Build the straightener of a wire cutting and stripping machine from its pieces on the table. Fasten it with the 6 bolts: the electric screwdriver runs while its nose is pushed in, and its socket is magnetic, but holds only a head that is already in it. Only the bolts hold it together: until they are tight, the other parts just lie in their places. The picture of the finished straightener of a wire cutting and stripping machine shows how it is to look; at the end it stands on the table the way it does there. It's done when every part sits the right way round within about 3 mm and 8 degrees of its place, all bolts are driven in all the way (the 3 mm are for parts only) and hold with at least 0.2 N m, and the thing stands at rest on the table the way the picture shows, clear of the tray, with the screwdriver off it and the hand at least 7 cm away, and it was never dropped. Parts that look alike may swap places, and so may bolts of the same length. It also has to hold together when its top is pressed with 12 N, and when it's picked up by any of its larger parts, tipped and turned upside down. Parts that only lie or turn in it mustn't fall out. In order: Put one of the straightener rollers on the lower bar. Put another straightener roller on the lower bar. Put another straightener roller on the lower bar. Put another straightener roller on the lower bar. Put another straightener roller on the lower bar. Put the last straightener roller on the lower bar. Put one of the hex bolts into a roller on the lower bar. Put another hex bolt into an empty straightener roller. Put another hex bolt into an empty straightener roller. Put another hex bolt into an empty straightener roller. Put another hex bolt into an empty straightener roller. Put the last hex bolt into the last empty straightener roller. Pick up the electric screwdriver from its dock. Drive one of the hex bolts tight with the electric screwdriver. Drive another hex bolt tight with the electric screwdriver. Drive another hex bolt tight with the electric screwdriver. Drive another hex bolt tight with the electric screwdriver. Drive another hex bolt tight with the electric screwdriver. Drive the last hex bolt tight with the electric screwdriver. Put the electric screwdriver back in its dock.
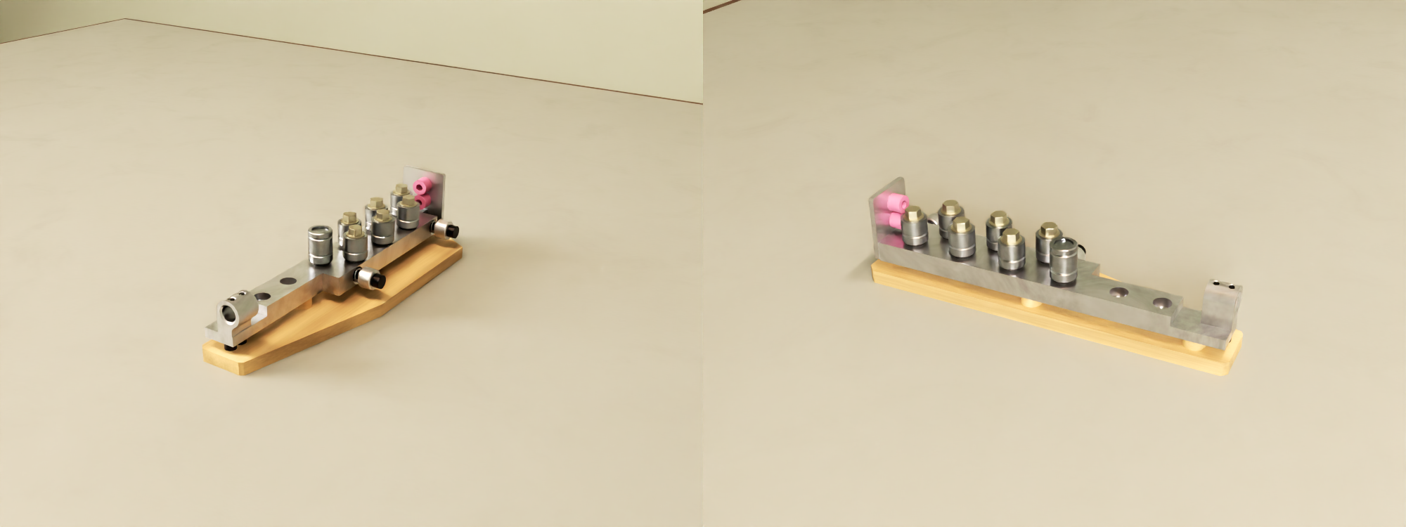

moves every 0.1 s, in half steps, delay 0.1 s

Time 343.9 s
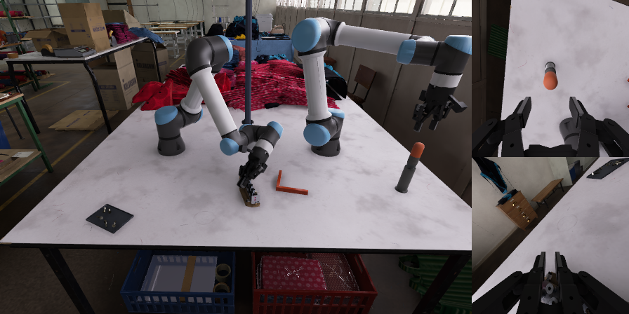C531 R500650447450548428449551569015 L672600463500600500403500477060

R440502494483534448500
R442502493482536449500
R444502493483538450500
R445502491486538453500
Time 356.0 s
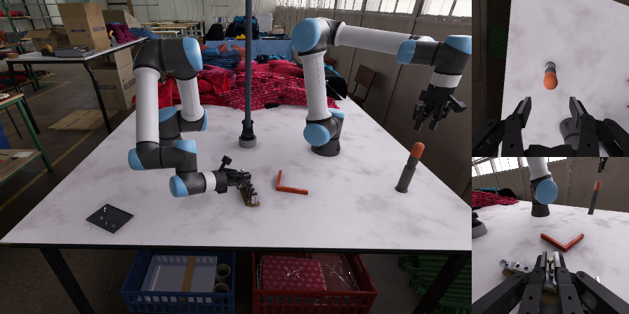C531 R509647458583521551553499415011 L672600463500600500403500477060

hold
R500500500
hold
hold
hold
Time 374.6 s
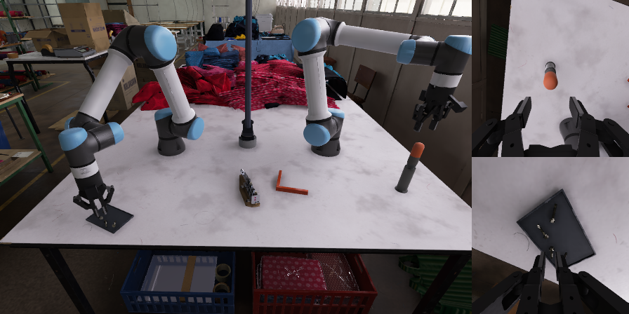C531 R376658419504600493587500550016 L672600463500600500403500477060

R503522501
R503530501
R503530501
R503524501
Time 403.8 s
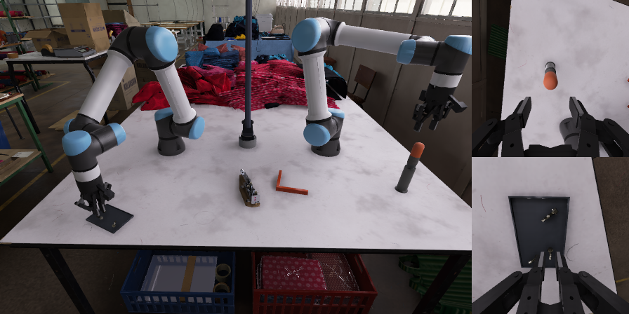C531 R373658421492600504456500410016 L672600463500600500403500477060

R498522501499500498500
R500528500
R501528502
R500520500
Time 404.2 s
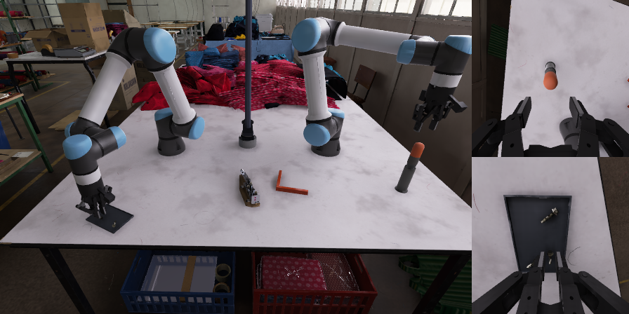C531 R373663422493600504456500410016 L672600463500600500403500477060

R500514500
R500510500500500500494
R500506500
hold
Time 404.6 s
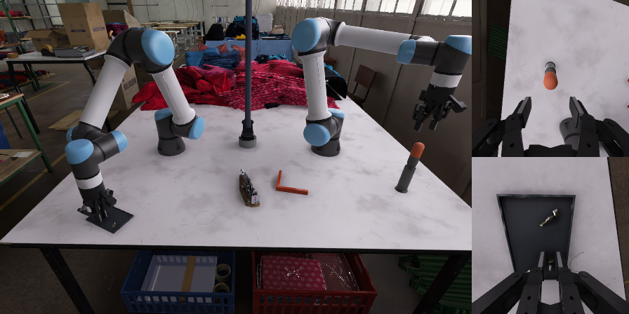C531 R373666422493600504456500410013 L672600463500600500403500477060

R500502500500500500497
hold
hold
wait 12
R501496502
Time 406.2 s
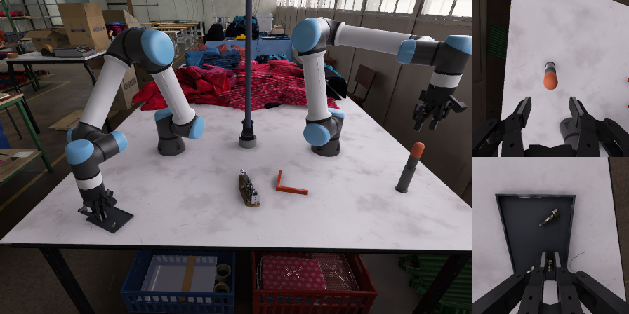C531 R372666422493600503456500410011 L672600463500600500403500477060

R502490504
R501480502
R503472501
R514460504501498497500
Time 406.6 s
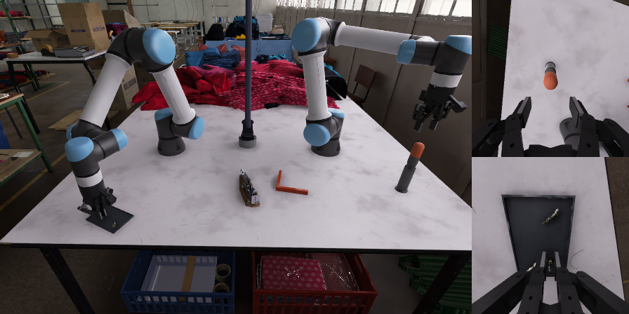C531 R373663422493600503456500410011 L672600463500600500403500477060

R532450510502496492500
R560450518507490483500
R579460526510484472500
R593468530510482468500
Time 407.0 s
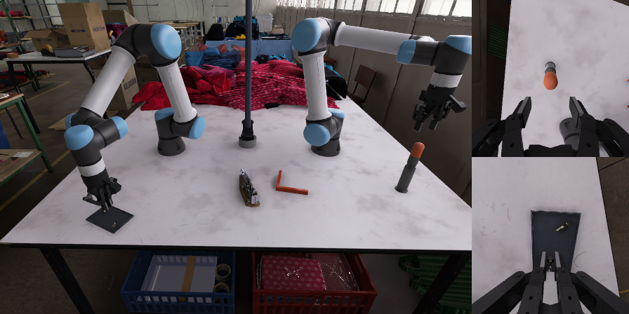C531 R382653425502600506461506408011 L672600463500600500403500477060

R601472532511482465500
R606478532510482463500
R606482529508484464500
R606488529505484463500
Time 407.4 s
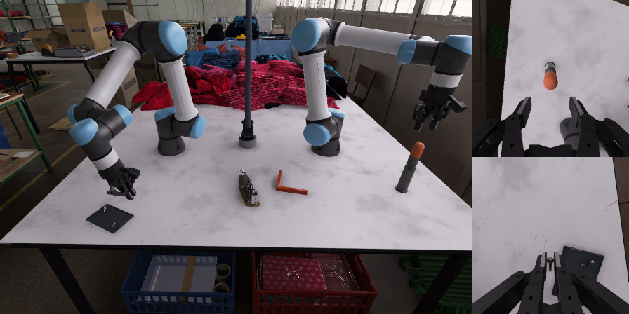C531 R404648431525596514477520405011 L672600463500600500403500477060

R605490528505484463500
R607492527504484461500
R608492528503484462500
R607492531503484462500
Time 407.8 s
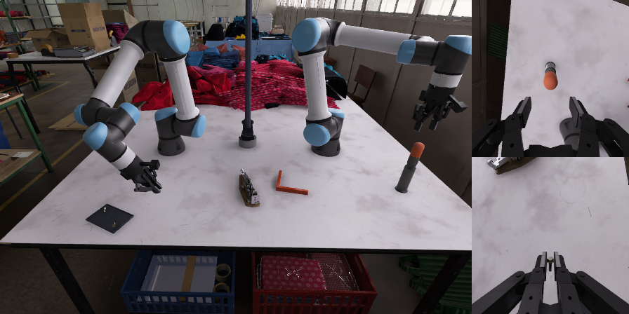C531 R427646437546586521494526404011 L672600463500600500403500477060

R609492530502486461500
R607494531499488460500
R608496533497488461500
R607500536497488461500
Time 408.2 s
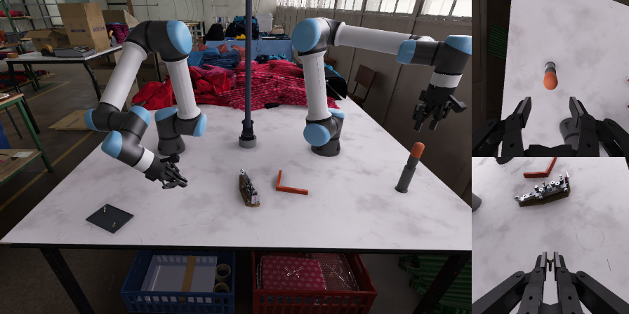C531 R450644444565571526512525404011 L672600463500600500403500477060

R607504538497490461500
R604506537497492461500
R599506533494492460500
R598508531494492460500
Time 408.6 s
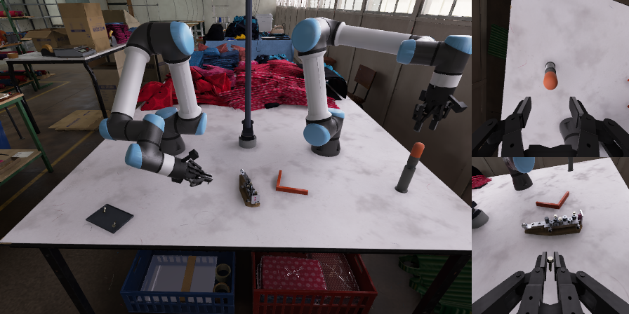C531 R476645452582549531527516405011 L672600463500600500403500477060

R600508530494494460500
R597510525495496462500
R590512520495498466500
R576514519496500475500
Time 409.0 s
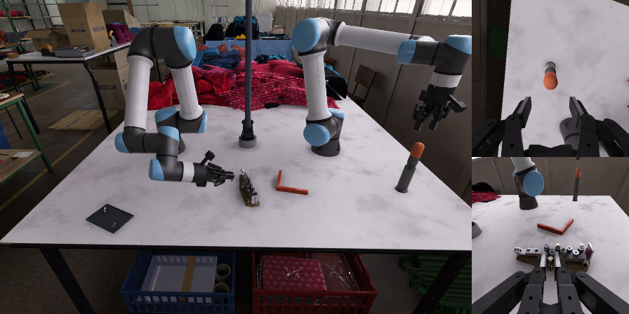C531 R496647458590527533533504406011 L672600463500600500403500477060

R557512517496500484500
R537506514
R524504510500500496500 L500500500
R510502506
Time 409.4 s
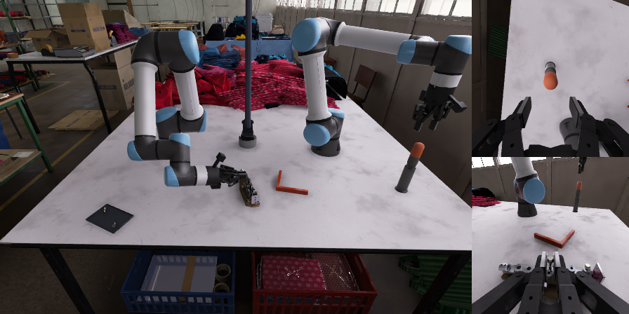C531 R505648461592521533534500406011 L672600463500600500403500477060

hold
R500500500
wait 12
R501502502
R499506503
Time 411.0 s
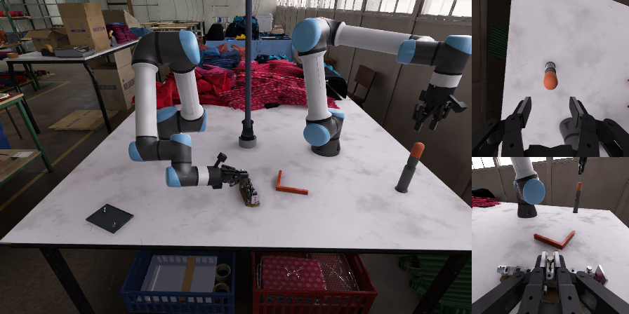C531 R506648461592521533534500406011 L672600463500600500403500477060

R497510504
R498512501
R500510500
R500506500
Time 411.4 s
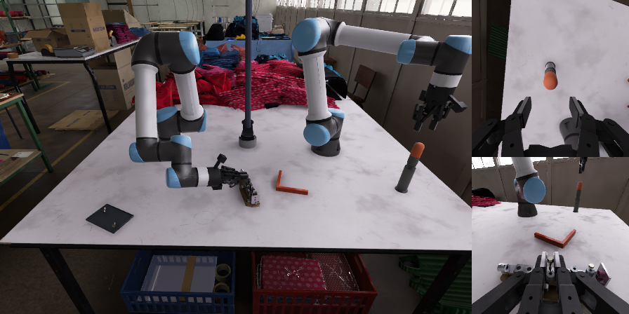C531 R506650461592521533534500406011 L672600463500600500403500477060

R500504500
R500504500
hold
R500502500
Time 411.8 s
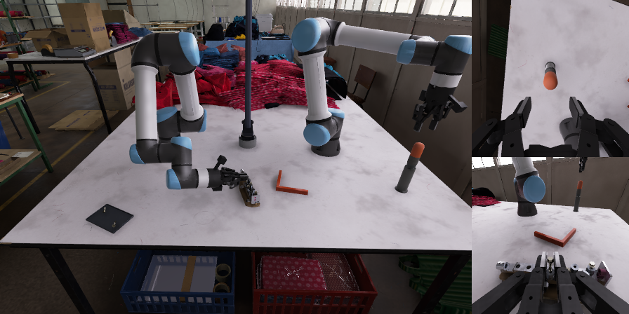C531 R506651461592521533534500406011 L672600463500600500403500477060

R500504500
hold
R500502500
R499504498
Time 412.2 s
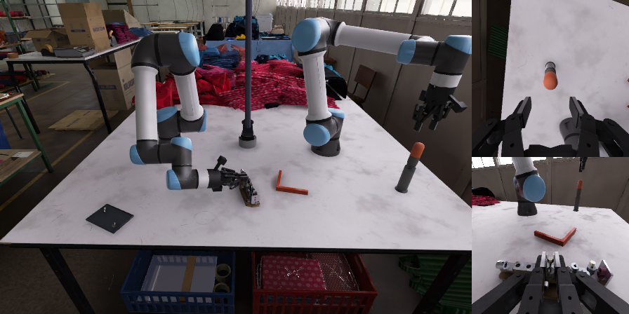C531 R506652461592521533534500406011 L672600463500600500403500477060

R500506500
R500508500
R500510500
R500510500
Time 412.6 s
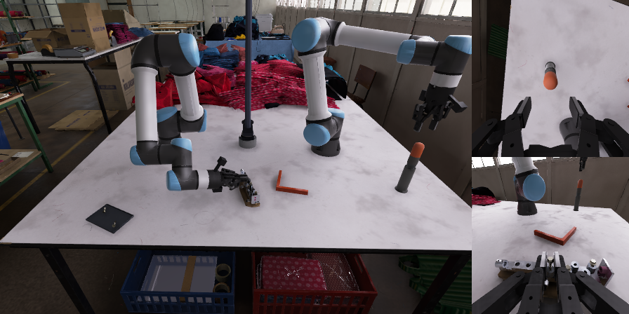C531 R506654461592521533534500406011 L672600463500600500403500477060

R499510503
R499510503
R500510500
hold
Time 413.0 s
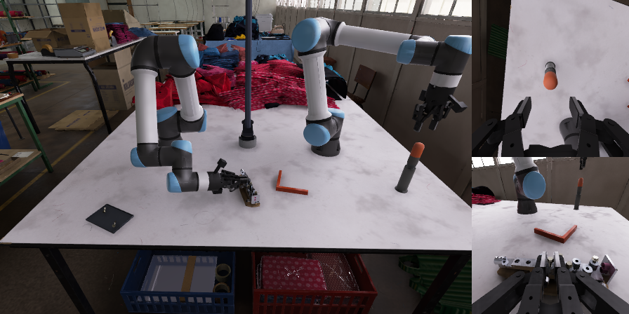C531 R505656462592521533534500406011 L672600463500600500403500477060

R500504500
hold
hold
hold
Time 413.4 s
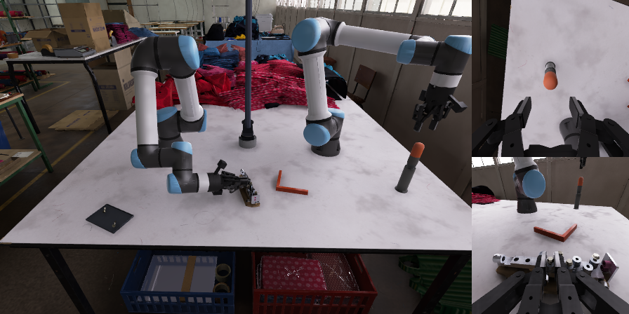C531 R505657462592521533534500406011 L672600463500600500403500477060

hold
hold
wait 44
R500500500500500500506
hold
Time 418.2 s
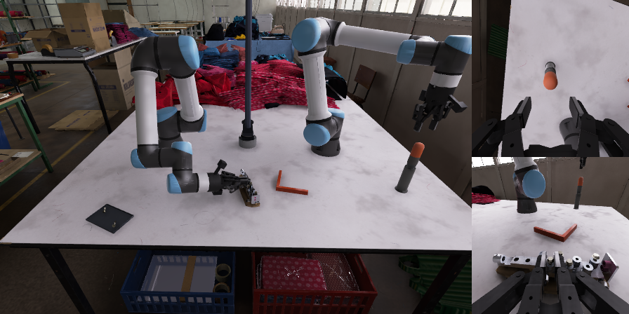C531 R505657462592521533534500406011 L672600463500600500403500477060

hold
hold
hold
R499496498
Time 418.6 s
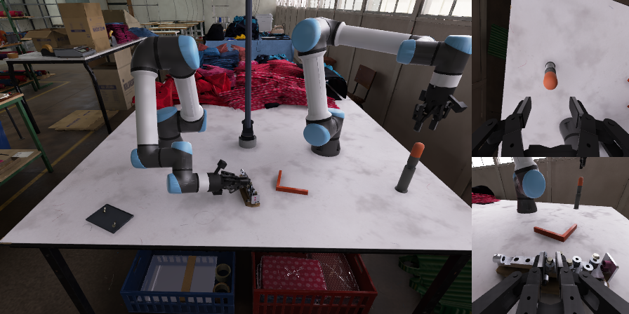C531 R505657462592521533534500406017 L672600463500600500403500477060

R495492496
R493490495
R490488494
R483482493
